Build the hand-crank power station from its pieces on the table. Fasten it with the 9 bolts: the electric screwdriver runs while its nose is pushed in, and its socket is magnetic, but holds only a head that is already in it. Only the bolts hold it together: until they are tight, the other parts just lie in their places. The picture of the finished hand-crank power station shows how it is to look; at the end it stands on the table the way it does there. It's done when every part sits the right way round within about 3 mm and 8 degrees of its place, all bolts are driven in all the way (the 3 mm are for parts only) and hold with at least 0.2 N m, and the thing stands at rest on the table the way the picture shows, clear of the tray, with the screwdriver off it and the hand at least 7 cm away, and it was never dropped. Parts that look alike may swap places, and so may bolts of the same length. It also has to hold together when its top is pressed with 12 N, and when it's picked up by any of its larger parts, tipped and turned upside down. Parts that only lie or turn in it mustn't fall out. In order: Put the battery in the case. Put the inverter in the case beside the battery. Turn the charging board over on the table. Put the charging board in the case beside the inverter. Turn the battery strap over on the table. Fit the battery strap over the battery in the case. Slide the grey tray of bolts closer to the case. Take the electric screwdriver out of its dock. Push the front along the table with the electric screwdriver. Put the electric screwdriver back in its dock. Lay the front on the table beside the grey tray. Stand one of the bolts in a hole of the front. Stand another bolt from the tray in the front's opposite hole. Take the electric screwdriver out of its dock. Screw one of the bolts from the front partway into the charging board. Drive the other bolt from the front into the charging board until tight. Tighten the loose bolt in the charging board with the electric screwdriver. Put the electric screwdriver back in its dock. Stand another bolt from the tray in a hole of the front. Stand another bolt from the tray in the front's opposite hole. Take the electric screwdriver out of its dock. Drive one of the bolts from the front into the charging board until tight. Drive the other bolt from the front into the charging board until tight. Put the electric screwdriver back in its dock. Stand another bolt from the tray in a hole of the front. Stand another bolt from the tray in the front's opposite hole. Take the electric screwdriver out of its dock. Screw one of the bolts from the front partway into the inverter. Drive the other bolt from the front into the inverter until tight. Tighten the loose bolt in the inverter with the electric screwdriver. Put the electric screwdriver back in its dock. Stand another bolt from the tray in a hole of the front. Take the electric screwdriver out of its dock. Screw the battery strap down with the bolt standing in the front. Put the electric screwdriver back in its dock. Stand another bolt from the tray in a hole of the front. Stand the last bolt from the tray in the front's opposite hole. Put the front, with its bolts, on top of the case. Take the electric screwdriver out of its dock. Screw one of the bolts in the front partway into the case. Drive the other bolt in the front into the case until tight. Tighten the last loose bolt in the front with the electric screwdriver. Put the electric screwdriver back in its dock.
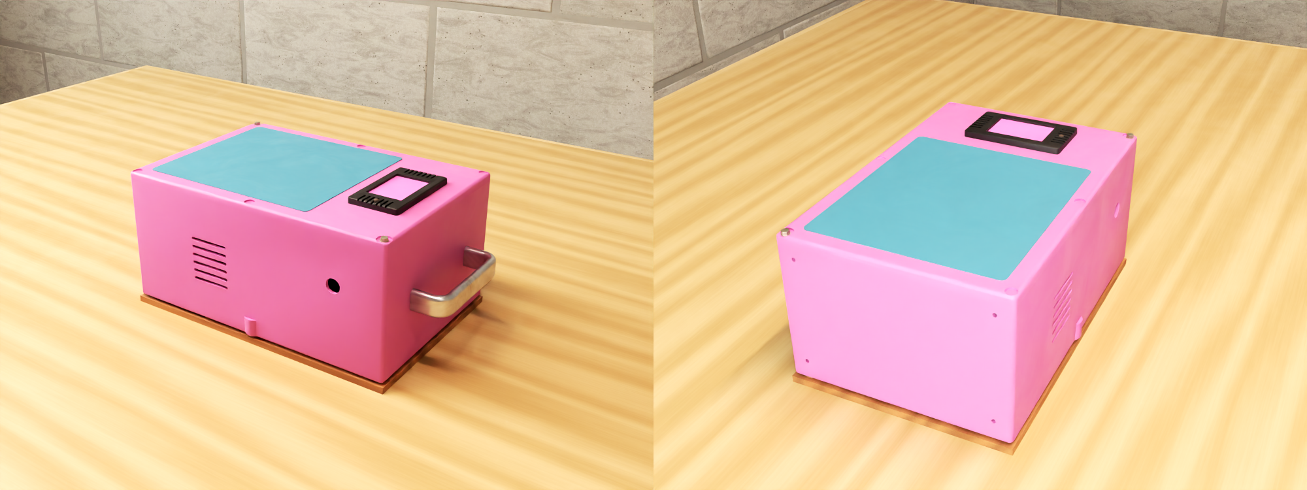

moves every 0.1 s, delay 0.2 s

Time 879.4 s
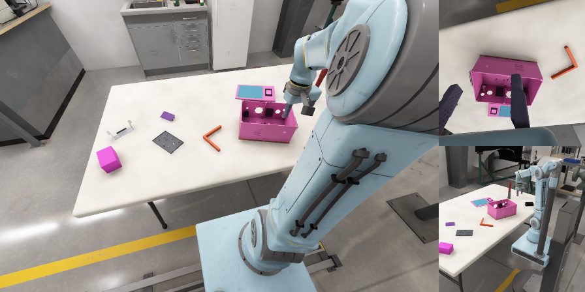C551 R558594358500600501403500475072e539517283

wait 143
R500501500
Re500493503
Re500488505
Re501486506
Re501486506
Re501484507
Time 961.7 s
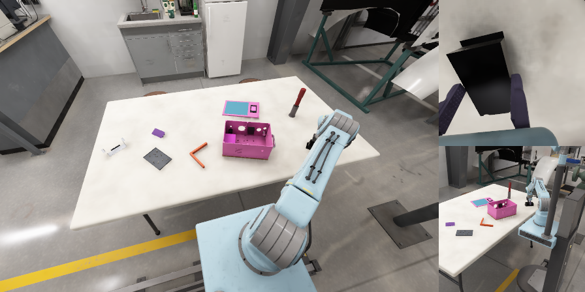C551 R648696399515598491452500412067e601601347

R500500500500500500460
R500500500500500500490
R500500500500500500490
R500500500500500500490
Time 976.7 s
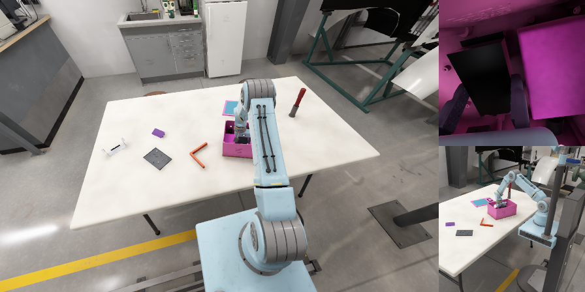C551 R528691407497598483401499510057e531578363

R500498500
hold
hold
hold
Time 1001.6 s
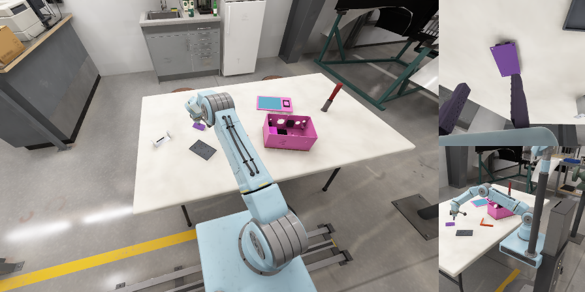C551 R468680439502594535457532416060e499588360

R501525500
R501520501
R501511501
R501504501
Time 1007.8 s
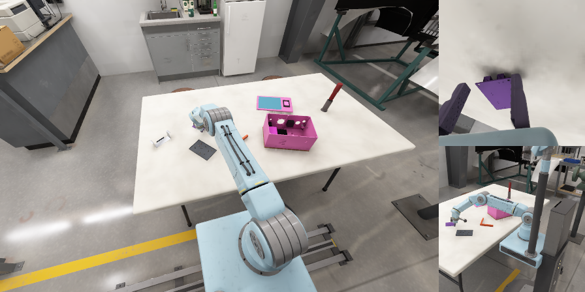C551 R471700443502594534456532416060e499607364

R500502500
hold
R500500500
hold
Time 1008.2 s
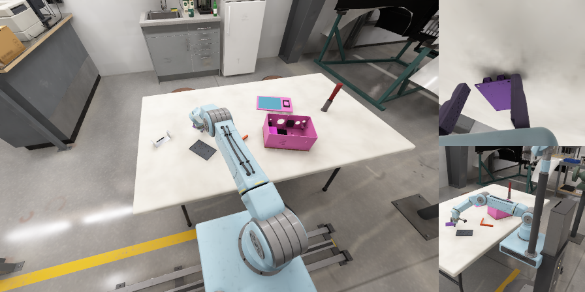C551 R471701443502594534456532416060e499607364

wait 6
R500500500500500500460
R500500500500500500460
R500500500500500500460
R500500500500500500490
R500500500500500500490
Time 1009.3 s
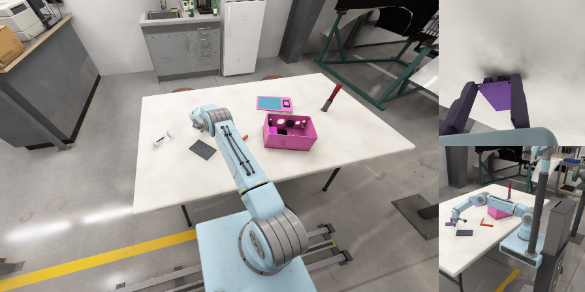C551 R471701443502594534456532416048e499607364

R500500500500500500490
hold
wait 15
R500493500
R499483500
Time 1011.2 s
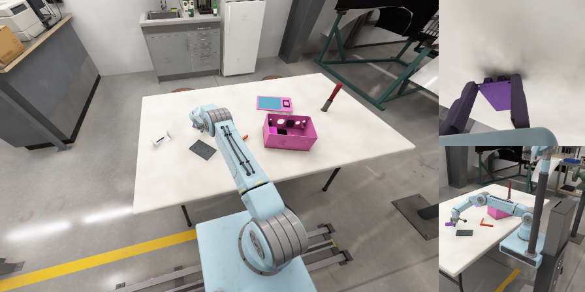C551 R471701443502594534456532416047e499607364

R499471500
R499463499500500499500
R498465486501496491500
R496473468503491480500
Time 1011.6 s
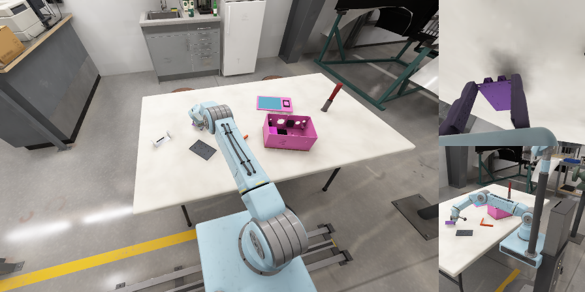C551 R470692443502594534456532416047e499598363

R493482454503488472500
R493489449502487467500
R494494447500488465500
R493496446499488465500
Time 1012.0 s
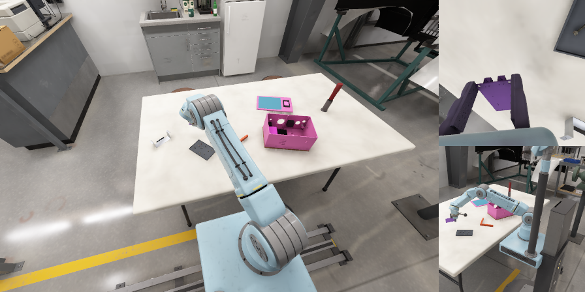C551 R468681428525589539479544413047e480585348

R493496446498489465500
R493496445496490464500
R491495445495492463500
R490495446494493464500
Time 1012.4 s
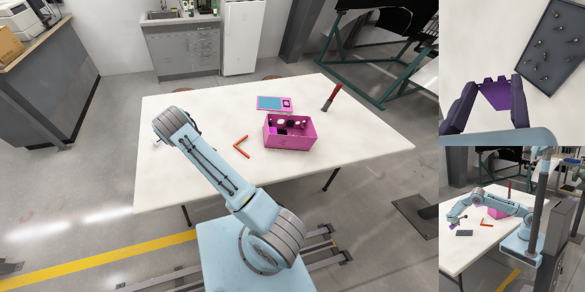C551 R465679405558568545518543412047e459587328

R488496447493495465500
R488496447492497465500
R490498453492499469500
R493501463494500476500
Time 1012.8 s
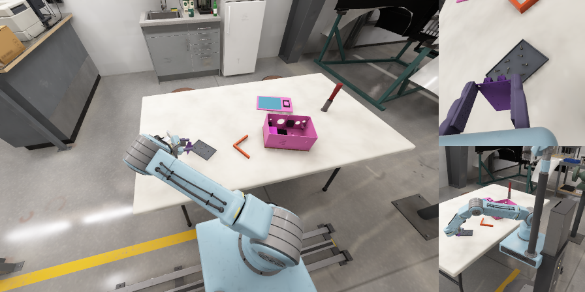C551 R461677382581536546543518411047e444599310

R497506476496500484500
R498510486498500490500
R500508493
R500504498
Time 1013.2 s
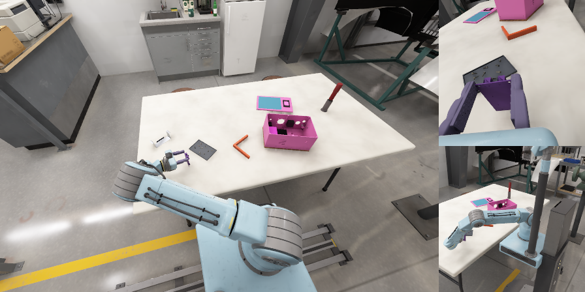C551 R458678369588513545546497411047e440609301

R500501500499500500500
hold
R500500500
hold
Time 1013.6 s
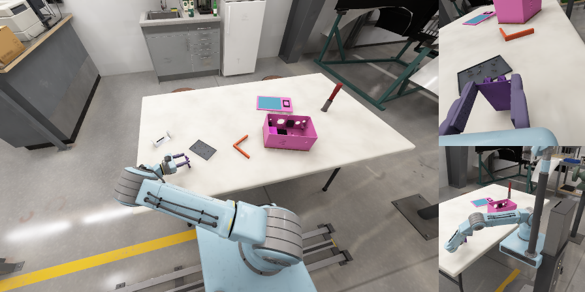C551 R458680368589511545546495411047e440611301

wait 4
R500501500
R501502500
R501502500
R501502500
R500503500
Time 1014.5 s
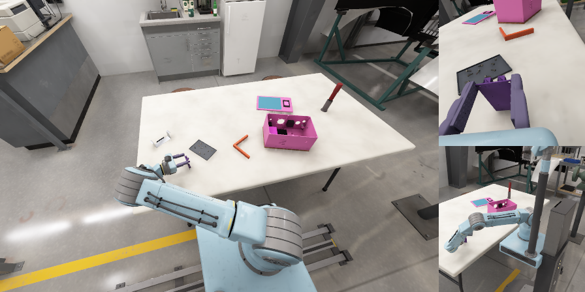C551 R458680368589511545546495411047e440611301

R500503500
R500500500
hold
hold
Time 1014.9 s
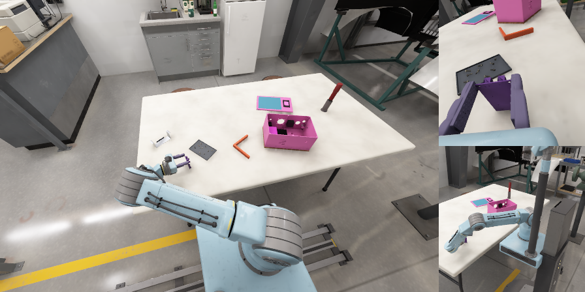C551 R458680368589511545545496411047e439611301

hold
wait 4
R496501499
R490503496501500499500
R486505494
